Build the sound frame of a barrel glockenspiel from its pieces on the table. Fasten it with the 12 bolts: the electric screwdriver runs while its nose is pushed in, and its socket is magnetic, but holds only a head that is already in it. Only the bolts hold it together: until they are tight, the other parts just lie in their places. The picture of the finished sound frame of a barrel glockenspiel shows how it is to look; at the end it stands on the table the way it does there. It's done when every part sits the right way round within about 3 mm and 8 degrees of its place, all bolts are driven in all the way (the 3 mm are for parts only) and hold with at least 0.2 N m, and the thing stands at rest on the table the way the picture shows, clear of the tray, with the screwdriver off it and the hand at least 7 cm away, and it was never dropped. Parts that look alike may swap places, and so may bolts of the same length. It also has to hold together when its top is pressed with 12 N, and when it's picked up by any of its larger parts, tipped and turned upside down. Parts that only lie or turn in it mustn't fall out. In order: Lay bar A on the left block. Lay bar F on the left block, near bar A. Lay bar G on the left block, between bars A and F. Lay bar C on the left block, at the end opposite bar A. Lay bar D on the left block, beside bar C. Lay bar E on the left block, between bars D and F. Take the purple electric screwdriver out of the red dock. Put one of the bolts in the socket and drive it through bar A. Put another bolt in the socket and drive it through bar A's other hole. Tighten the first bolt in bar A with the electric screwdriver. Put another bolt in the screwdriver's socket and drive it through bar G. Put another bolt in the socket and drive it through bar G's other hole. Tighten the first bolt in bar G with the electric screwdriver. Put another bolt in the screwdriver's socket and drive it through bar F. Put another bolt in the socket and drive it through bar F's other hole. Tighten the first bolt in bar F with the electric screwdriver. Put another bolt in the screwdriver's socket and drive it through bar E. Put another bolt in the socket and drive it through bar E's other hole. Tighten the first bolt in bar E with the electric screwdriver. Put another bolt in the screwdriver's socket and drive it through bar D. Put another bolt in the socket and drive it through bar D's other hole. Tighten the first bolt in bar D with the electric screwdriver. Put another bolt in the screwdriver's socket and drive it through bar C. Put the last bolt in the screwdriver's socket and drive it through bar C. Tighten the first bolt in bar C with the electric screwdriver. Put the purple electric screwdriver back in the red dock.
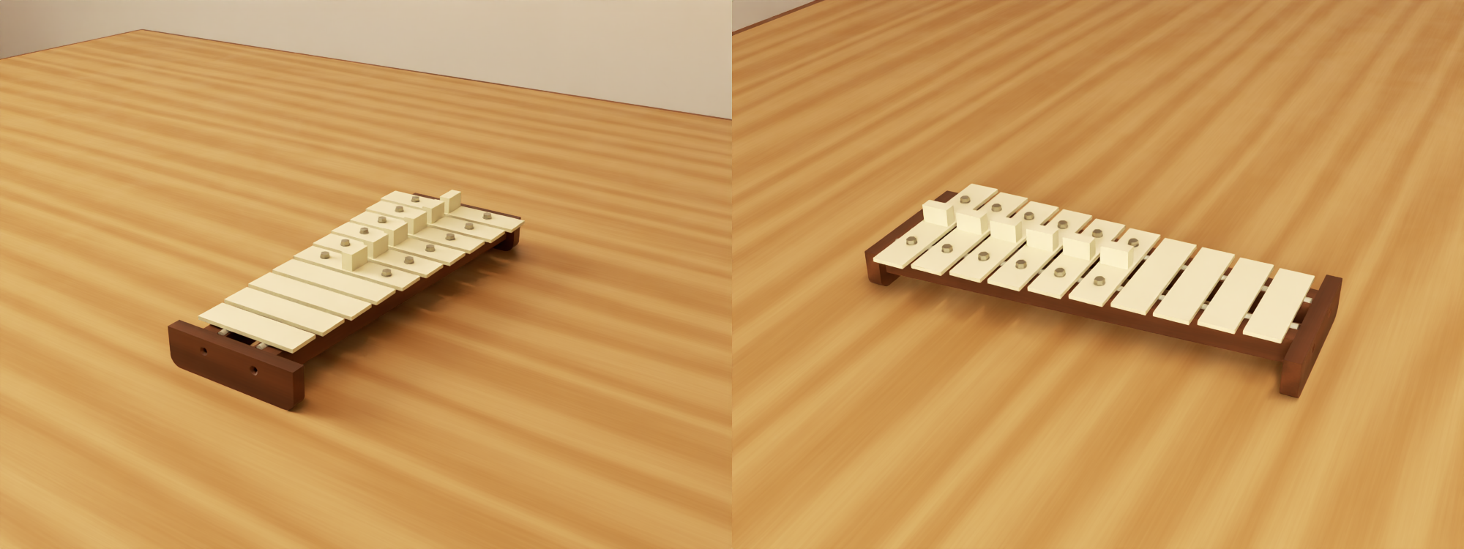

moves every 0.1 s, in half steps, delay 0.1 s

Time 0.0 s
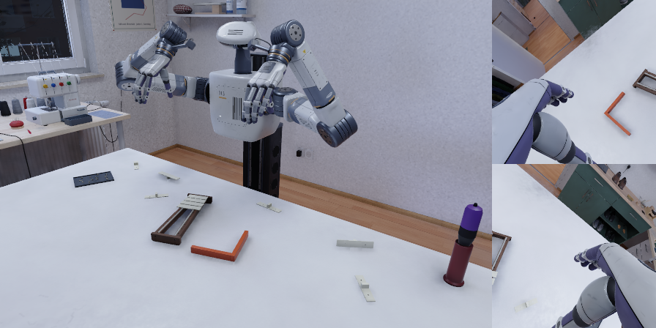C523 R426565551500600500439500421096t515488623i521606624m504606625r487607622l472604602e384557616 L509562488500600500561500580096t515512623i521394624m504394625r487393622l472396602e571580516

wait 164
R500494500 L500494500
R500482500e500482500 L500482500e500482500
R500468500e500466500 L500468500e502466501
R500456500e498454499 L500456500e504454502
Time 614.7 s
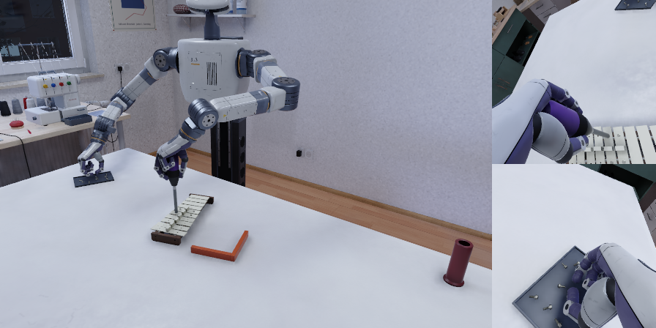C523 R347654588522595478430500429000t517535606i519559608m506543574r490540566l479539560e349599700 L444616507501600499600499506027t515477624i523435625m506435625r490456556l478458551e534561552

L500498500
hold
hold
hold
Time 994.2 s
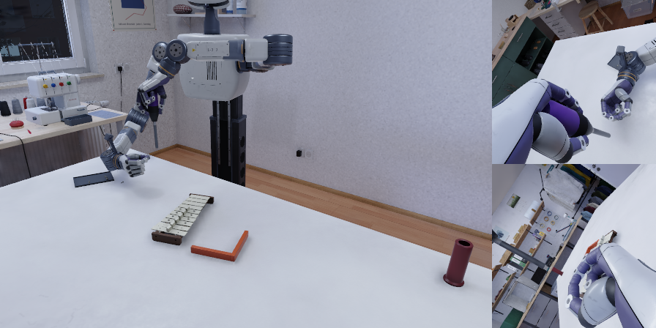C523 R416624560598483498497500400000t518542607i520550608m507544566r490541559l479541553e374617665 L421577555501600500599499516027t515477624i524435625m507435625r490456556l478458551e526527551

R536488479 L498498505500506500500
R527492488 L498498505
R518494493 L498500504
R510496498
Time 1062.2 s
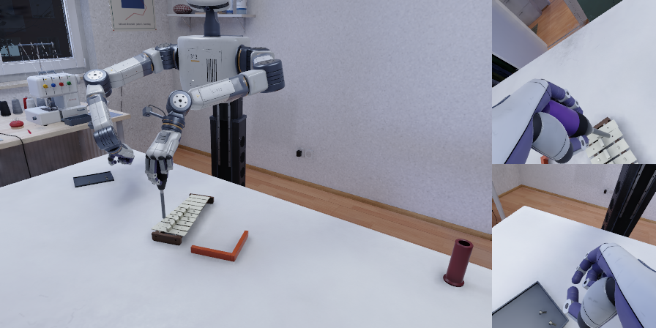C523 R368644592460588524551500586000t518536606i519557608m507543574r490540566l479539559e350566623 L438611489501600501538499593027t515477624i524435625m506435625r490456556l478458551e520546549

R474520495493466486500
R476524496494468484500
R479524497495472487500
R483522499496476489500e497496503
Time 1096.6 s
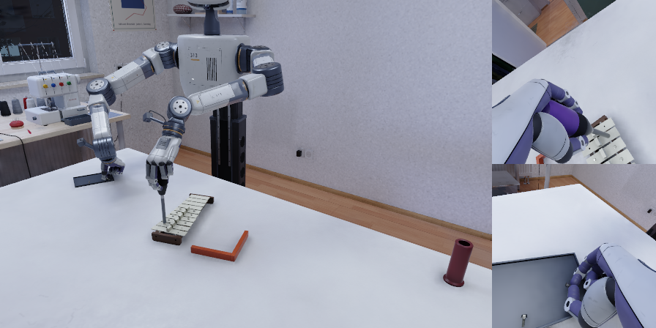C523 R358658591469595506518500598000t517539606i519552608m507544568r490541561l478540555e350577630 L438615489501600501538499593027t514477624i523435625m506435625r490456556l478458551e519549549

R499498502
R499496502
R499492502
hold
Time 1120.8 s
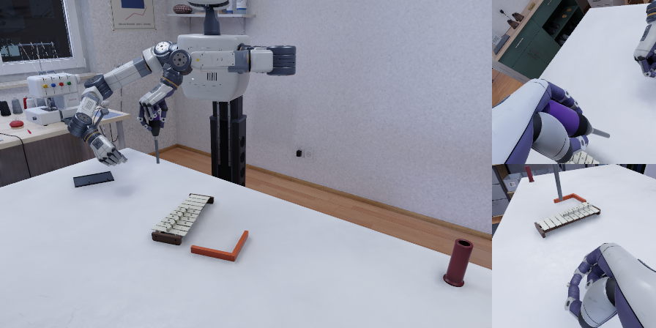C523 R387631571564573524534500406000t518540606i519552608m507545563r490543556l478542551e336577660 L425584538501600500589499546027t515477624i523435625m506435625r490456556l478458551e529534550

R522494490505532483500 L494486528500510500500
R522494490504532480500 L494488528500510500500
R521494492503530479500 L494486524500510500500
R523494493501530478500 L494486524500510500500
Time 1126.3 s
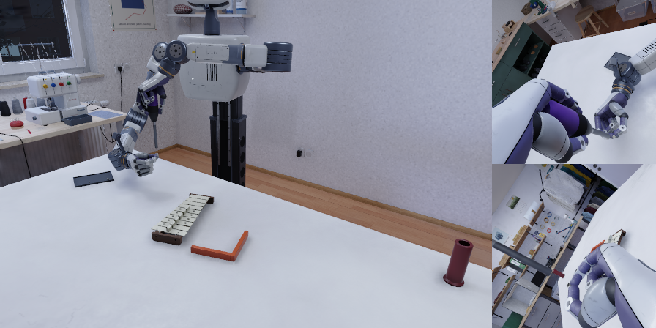C523 R422622557598482496496500400000t517540606i519552608m507545563r490543556l478542551e372616662 L420578556501600499599499513027t514477624i523435625m506435625r490456556l478458551e526532550

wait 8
Lt503465487
hold
hold
hold
hold
hold
hold
hold
L499502502
L500510504
L499516506
L500520504
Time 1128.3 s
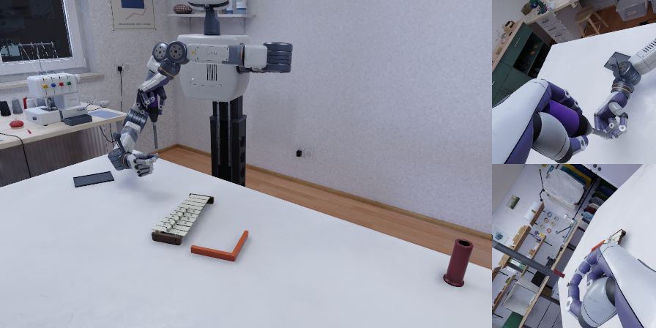C523 R422622557598482496496500400000t517540606i519552608m507545563r490543556l478542551e372616662 L420579557501600499599499513027t514477624i523435625m506435625r490456556l478458551e526533550

L500520504
L501516503
L499510502
hold
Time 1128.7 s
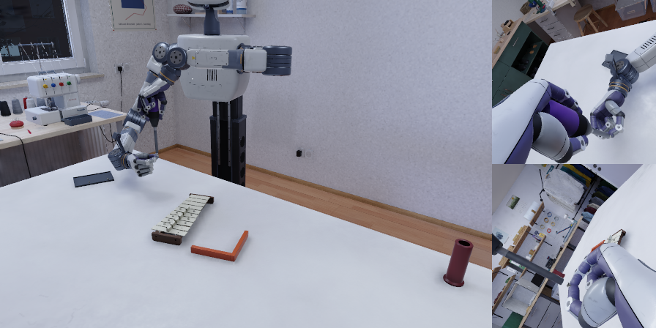C523 R422622557598482496496500400000t517540606i519552608m507545563r490543556l478542551e372616662 L420584557501600499599499513027t514477624i523435625m506435625r490456556l478458551e526535550

L500500500
hold
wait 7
Li499516495
hold
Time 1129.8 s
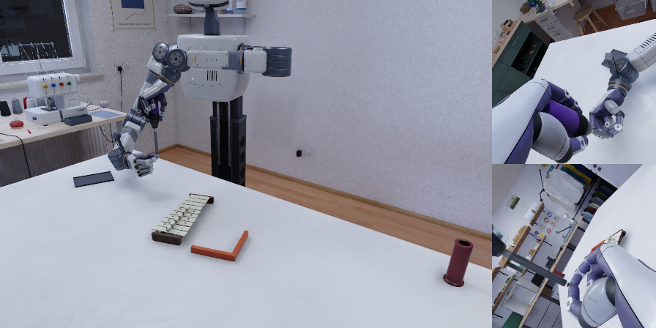C523 R422622557598482496496500400000t517540606i519552608m507545563r490543556l478542551e372616662 L420584557501600499599499513027t514477624i523435625m506435625r490456556l478458551e526535550

hold
Li497515495
hold
hold
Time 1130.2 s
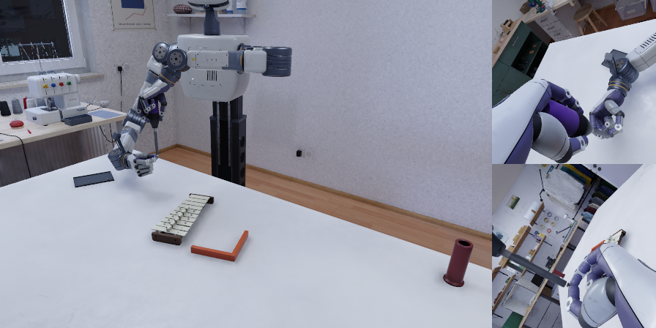C523 R422622557598482496496500400000t517540606i519552608m507545563r490543556l478542551e372616662 L420584557501600499599499513027t514477624i525435625m507435625r490456556l478458551e526535550

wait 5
Rt502519486
L500500500t504465487
hold
L502500501
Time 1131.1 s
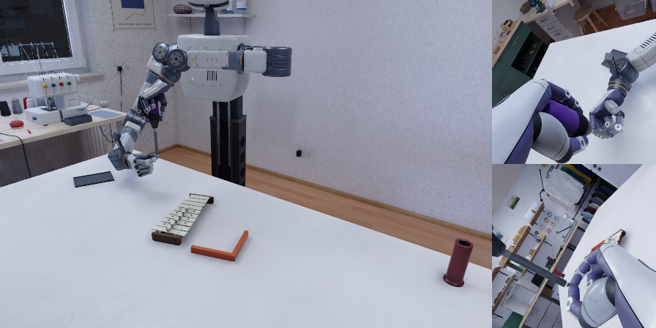C523 R422622557598482496496500400000t517540606i519552608m507545563r490543556l478542551e372616662 L420584557501600499599499513027t515477624i524435625m507435625r490456556l478458551e526535550

L502500501
hold
L500500500
L499500502
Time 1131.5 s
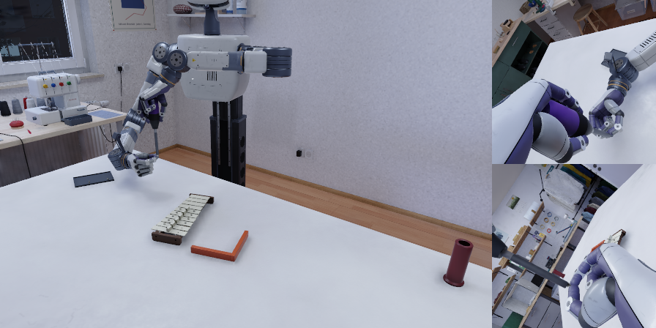C523 R422622557598482496496500400000t517540606i519552608m507545563r490543556l478542551e372616662 L420585557501600499599499513027t515477624i524435625m507435625r490456556l478458551e526535550

L499500502
hold
L500498500
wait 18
Lt504465487
hold
hold
hold
L501500498
L503500499
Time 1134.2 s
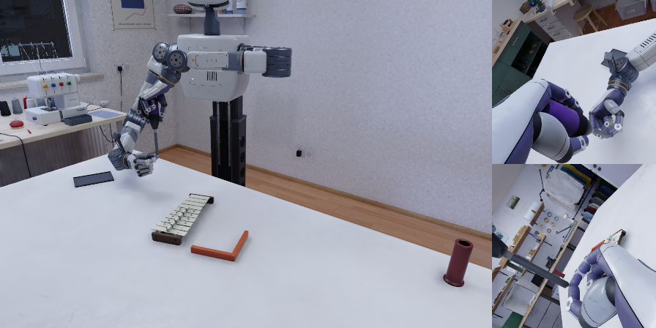C523 R422622557598482496496500400000t517540606i519552608m507545563r490543556l478542551e372616662 L420585557501600499599499513027t515477624i524435625m507435625r490456556l478458551e526536550

hold
L503500503i497516494
L500500504500498500500
L498498504501494498500
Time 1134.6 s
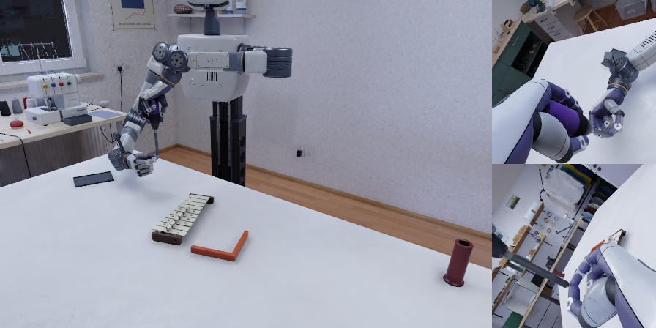C523 R422622557598482496496500400000t517540606i519552608m507545563r490543556l478542551e372616663 L420585557500600499599500513027t515477624i524435625m506435625r490456556l478458551e526536550

L497498501501492498500
L496500498500488500500
L497500497500484500500
L500498496500482500500
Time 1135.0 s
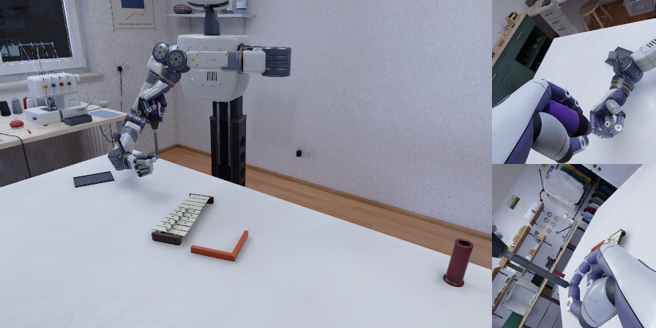C523 R422622557598482496496500400000t517540606i519552608m507545563r490543556l478542551e372616662 L420585557501600499598499522027t515477624i524435625m506435625r490456556l478458551e525535550

L503498499500476500500
L504498500500472500500
L502498501500468500500
L501498503500464500500
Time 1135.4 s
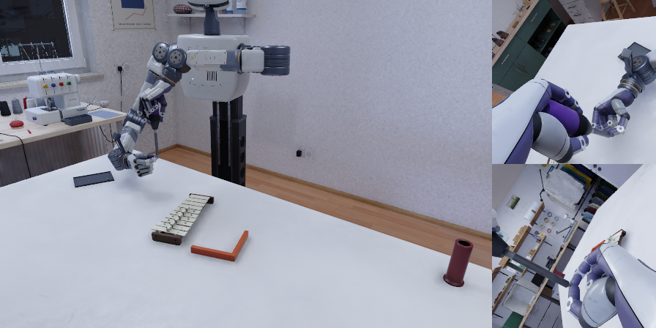C523 R422622557598482497496500400000t517540606i519552608m507545563r490543556l478542551e372616662 L420585557501600500591499541027t515477624i524435625m506435625r490456556l478458551e524534550

L499498502500464500500
L500498500500468500500
L502498501500474500500e482488501
L500498500500482500500
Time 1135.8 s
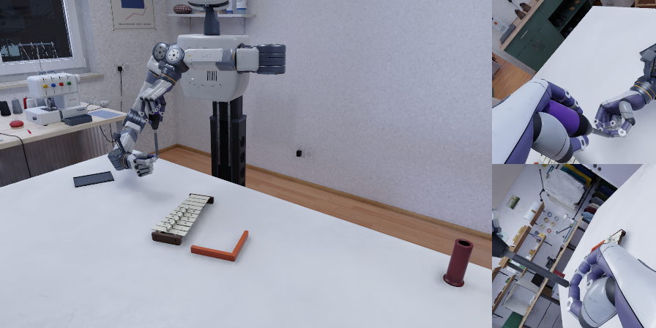C523 R422622557598482496496500400000t517540606i519552608m507545563r490543556l478542551e372616662 L421585557501600500579499562027t515477624i524435625m506435625r490456556l478458551e520533550

L500498500500488500500
hold
hold
hold
hold
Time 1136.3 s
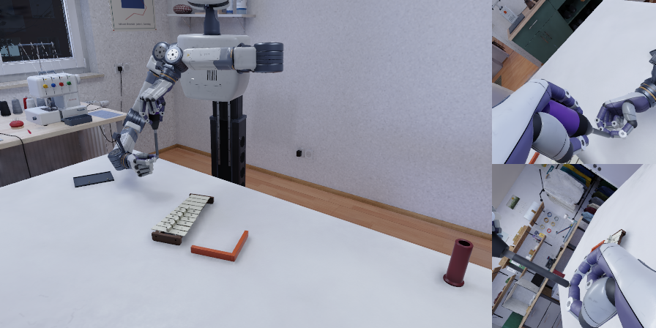C523 R422622557598482496496500400000t517540606i519552608m507545563r490543556l478542551e372616662 L421585557501600500575499566027t515477624i524435625m506435625r490456556l478458551e519532550

L499498502
hold
Rt503519486
L500500500
hold
hold
hold
Lt503465487
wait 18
L500500500500498500500
L500500500500492500500
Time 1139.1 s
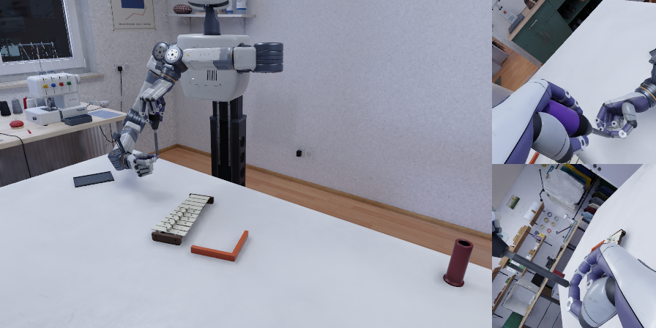C523 R422622557598482496496500400000t517540606i519552608m507545563r490543556l478542551e372616662 L420585557501600500575499566027t515477624i524435625m506435625r490456556l478458551e519532550

L500500500500484500500
L500500500500476500500
L500500500500470500500
L500500500500464500500
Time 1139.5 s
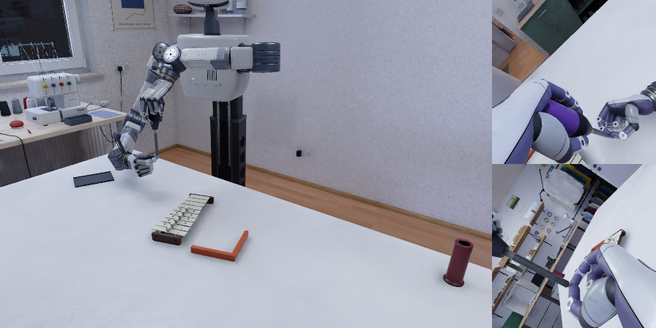C523 R422622557598482496496500400000t517540606i519552608m507545563r490543556l478542551e372616662 L420585557501600500563499577027t515477624i524435625m506435625r490456556l478458551e515532550

L502500501498462499500i498515495
L499500502498462499500e465490504
Re497502501 L500500500500464500500
L500498500500468500500
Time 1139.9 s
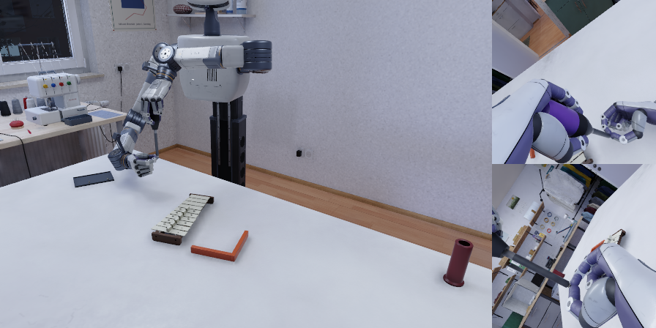C523 R422622557598482497497500400000t517540606i519552608m507545563r490543556l478542551e372617663 L421586557501600500539499592027t515477624i524435625m506435625r490456556l478458551e508530550

Rt504519486 L502498501500474500500
L502502501500480500500
L500500500500486500500
hold
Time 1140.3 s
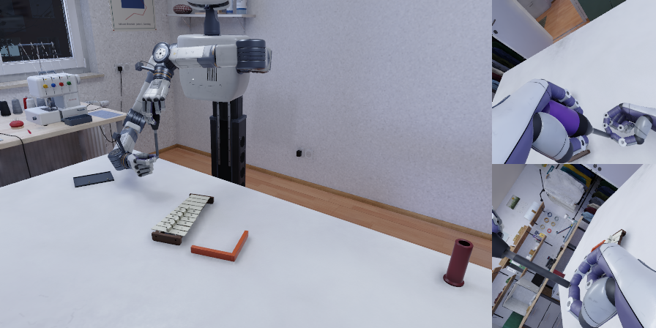C523 R422622557598482496496500400000t517540606i519552608m507545563r490543556l478542551e372616662 L421586557501600501524499597027t515477624i524435625m506435625r490456556l478458551e504530551

hold
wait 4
Rt503516489i503486490 Lt504465487
Rt502512493i502490494
Rt502508495i502493496
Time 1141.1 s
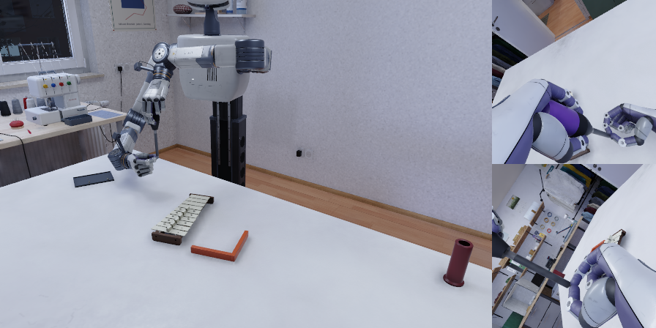C523 R422622557598482496496500400000t517540606i519552608m507545563r490543556l478542551e372616662 L421586557501600501524499597027t515477624i524435625m506435625r490456556l478458551e504530551

Rt502506496i501495497
Rt501505497i500496498
R500500500t501504498i498497498
R500504500t501503498i499497498m500499502r500499501l500499501
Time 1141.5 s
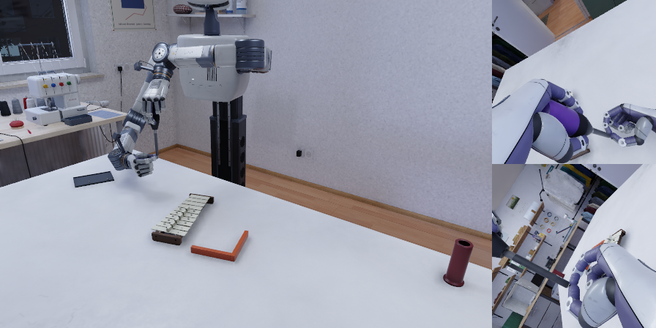C523 R422622557598482496496500400000t517540606i520552609m507545563r490543556l478542551e372616662 L421586557501600501524499597027t515477624i524435625m506435625r490456556l478458551e504530551

R499506502t501502499m500499503r500499502l500499502
R499510502i500498499m500499504r500498503l501498503
R499514502t500502499m499499504r500499504l501499503
R502514501m499500504l501499503
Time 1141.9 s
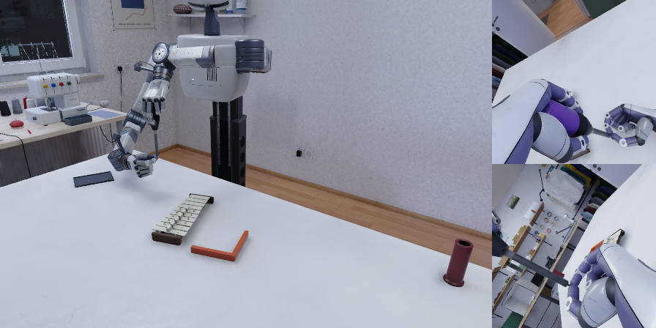C523 R422623557598482496496500400000t518540606i519552608m507544566r490542559l479540553e373617662 L421586557501600501524499597027t515477624i524435625m506435625r490456556l478458551e504530551

R500510500t499500500r500500503 Li497516495
R500508500m500500503r500499502l500500502
Rr500499502
Rm500500502
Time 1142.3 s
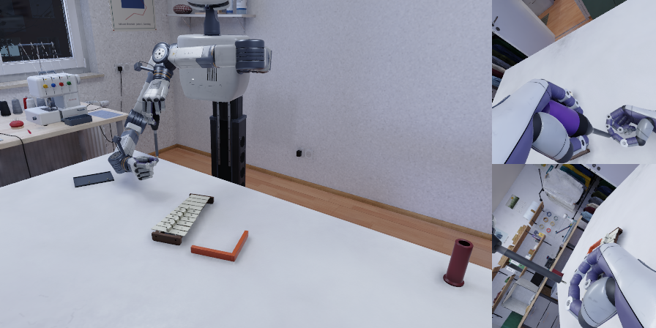C523 R422626557598482496496500400000t517540606i519552608m506543570r490541562l479540556e374617662 L421586557501600501524499597027t515477624i524435625m506435625r490456556l478458551e504530551

Rr500500501l500500501
hold
Rm500500501r500500501
hold
hold
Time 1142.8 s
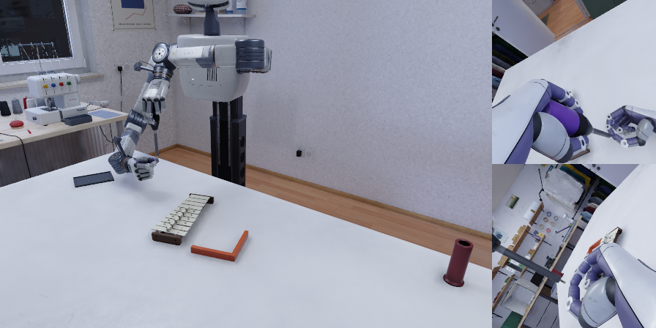C523 R422626557598482496496500400000t517540606i519552608m506543571r490540564l478539558e374617662 L421586556501600501524499597027t515477624i524435625m506435625r490456556l478458551e504530551

hold
Rl500499501
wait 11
Lm499513495
hold
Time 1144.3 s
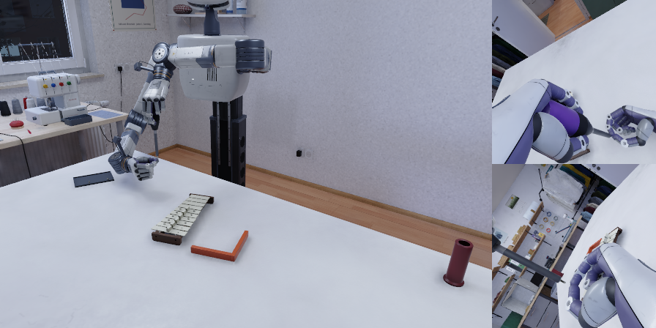C523 R422626557598482496496500400000t517540606i519552608m506543571r490540564l478539558e374617662 L421586557501600501524499597027t515477624i524435625m506435625r490456556l478458551e504530551

hold
Li497516494
hold
hold
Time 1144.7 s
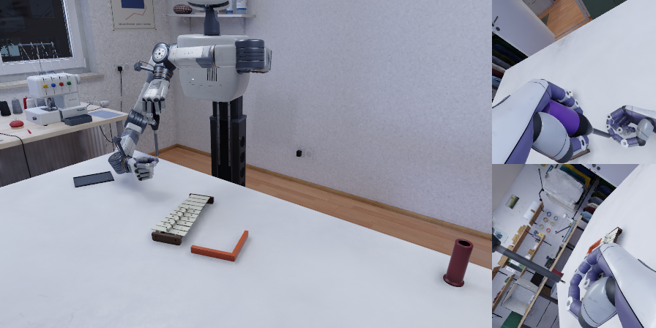C523 R422626557598482496496500400000t517540606i519552608m506543571r490540564l478539558e374617662 L421586557501600501524499597027t515477624i523435625m506435625r490456556l478458551e504530551

Lt503465487
hold
hold
R486500503499498502500t501504498i501495497 L505498493
R459502504500494504500t502511494i503489493m500501499r500500498l501501498 L511498479500502500500
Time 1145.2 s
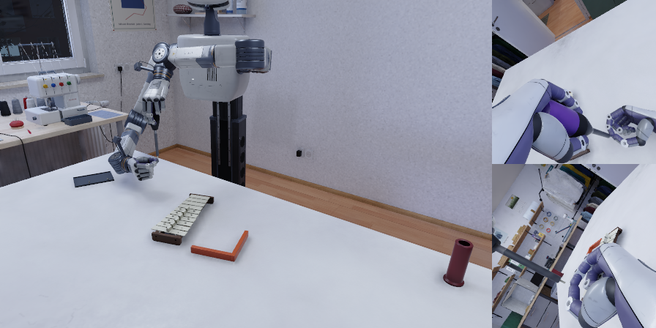C523 R422626557598482497497500400000t517540606i519552608m506543571r490540564l478539558e373617662 L421586556501600501524499597027t515477624i523435625m506435625r490456556l478458551e504530551

R448500504500488511500t502513492i503488491m500500497r500500497 L518500458
R463500504500482515500t503517489i504484488m500500497l501501497 L525506437500504500500
R477500503498476519500t502515490i503486489l500500499 L534512423500506500500
R480502506497474521500t501508495i501493494m500500502r500500502l500500501 L542516414e563510497
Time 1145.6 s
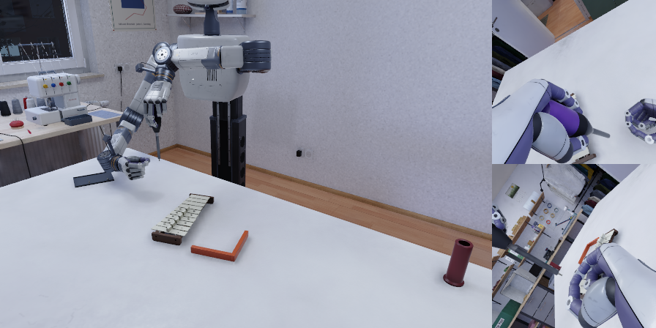C523 R413626558599491507507500400000t518541606i519550608m506543569r490540561l479540556e367612657 L425587546501600501526499596027t515477624i523435625m506435625r490456556l478458551e514532550

R474502508497472523500t500499499i500503499r500499503l500500503 L545518406499504502500
R472502509496472524500t500496501i499506501m500500506l500500503 L542518405499506502500
R469502511494472524500t499495501i497507501r500500502 L539522406
R469504511492472523500r500500502 L538524408500504500500t502465487e538514503
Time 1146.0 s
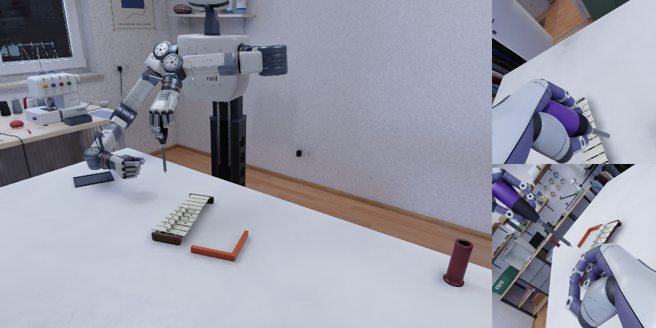C523 R407627561596508527527500404000t518540605i520554608m506543573r490540564l479540558e361604648 L434591526501600501530499595027t515477624i523435625m506435625r490456556l478458551e526536550

R468506512492470523500l500499501e483462455 L539526410500504500500
R468504512490472522500t500499500r500500501 L539522412497504501500
R468502514489472521500t500499500i499501500 L539526410497504501500
R469506515489472521500t500499500 L539532412500506500500
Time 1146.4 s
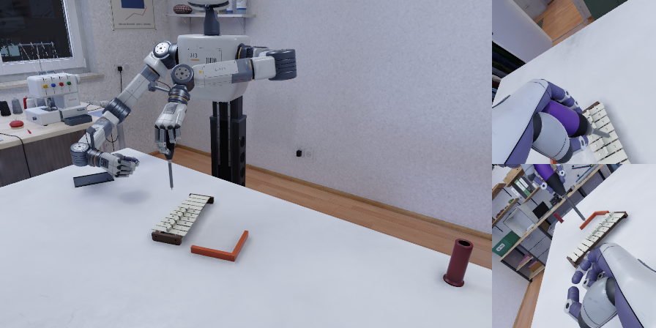C523 R400629564586525545546500411000t517537606i519557608m506543575r490540566l479539559e358597640 L443597506501600500533499595027t514477624i523435625m506435625r490456556l478458551e531539550

R468506514489472521500t500498500i500502500 L534534417
R465508515488470519500 L528534427499504502500
R467508516486470518500 L520530443
R467506516484472517500 L516526459497504501500
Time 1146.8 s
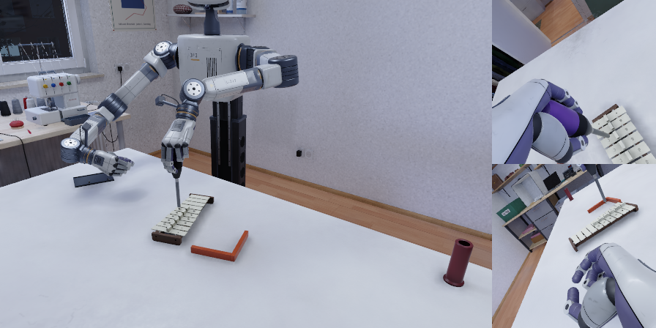C523 R392631568570541558564500423001t517535606i518559608m506543575r490540566l479539559e358591632 L450605489501600501536499593027t514477624i523435625m506435625r490456556l478458551e531544550

R467506516484472517500t500499500i499501500 L509522474
R467508516482472516500 L506516485e494504499
R467510516483472514500t500498501e497478481 L501510494500500500500
R468512519481470513500i500501500 Le496500498
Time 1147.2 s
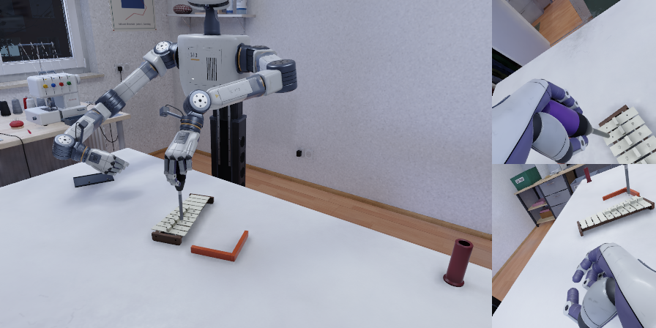C523 R384634571551556565578500438003t517534606i518560608m506543575r490540566l479539559e358585628 L452610484501600500537499593027t514477624i523435625m506435625r490456556l478458551e530547550

R470514519481472513500i500501500e490492498 L499502502
R469512517479472513500t500499500
R468514519480472511500i500501500
R470516519478472510500i500501500
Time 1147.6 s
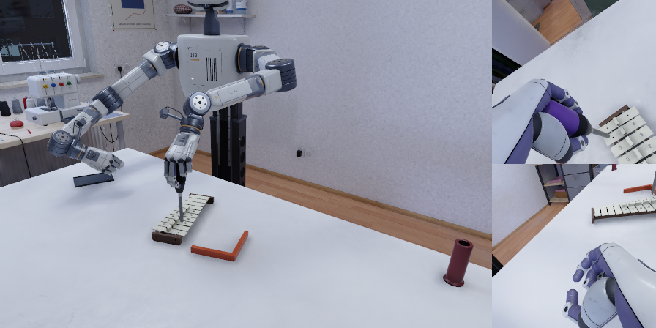C523 R377638575532570564590500456005t517533607i518561608m506543575r490540566l479539559e356584627 L452611484501600500537499593027t514477624i523435625m506435625r490456556l478458551e530546550

R470516518478472510500t501499500i500502500
R472518518479472508500
R473518517478472506500t500499500
R473520517476472505500
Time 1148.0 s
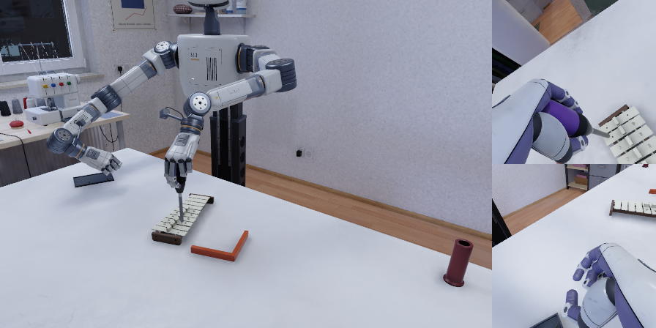C523 R369642578514581557597500476006t518532607i518563608m506543575r490540566l479539559e353583630 L452611484501600500537499593027t514477624i523435625m506435625r490456556l478458551e530546550

R475522517477472503500
R478524516479472502500
R481526513479474502500
R486526511480478500500
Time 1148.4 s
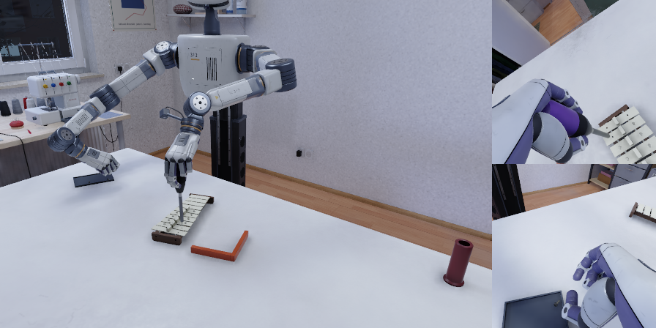C523 R364647581502590544600500496007t517532607i518563608m506543575r490540566l479539559e351584634 L452611484501600500537499593027t514477624i523435625m506435625r490456556l478458551e530546550

R489522510485482500500
R493518506487486499500
R497516503491490500500
R499516502496494500500
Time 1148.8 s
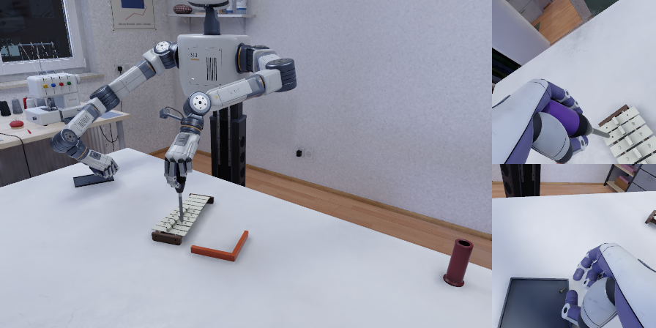C523 R361652582497594533600500509007t517532607i518563608m506543575r490540566l479539559e350585636 L452611484501600500537499593027t514477624i523435625m506435625r490456556l478458551e530546550

R500514500
R500508500
hold
Lm500514494
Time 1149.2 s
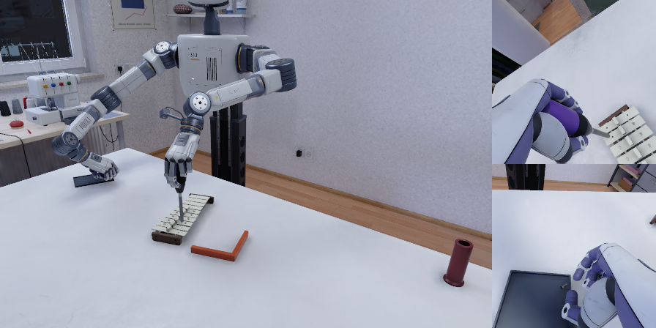C523 R361654582497595532599500511007t517532607i518563608m506543575r490540566l479539559e351585635 L452611484501600500537499593027t514477624i523435625m506435625r490456556l478458551e530546550

hold
hold
hold
hold
hold
